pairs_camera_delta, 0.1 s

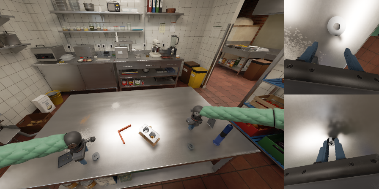R 438 299 850, 0 82 57, 99 -8 11, 17. L -380 416 637, 0 81 58, 33 55 -77, 72. Camera 1528, 0 -82 -58

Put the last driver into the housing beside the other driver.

R: position x=+0 y=-2 z=-1 rotation rx=+0.1 ry=+0.1 rz=+0.0 grip=-17 | L: position x=+0 y=+0 z=+0
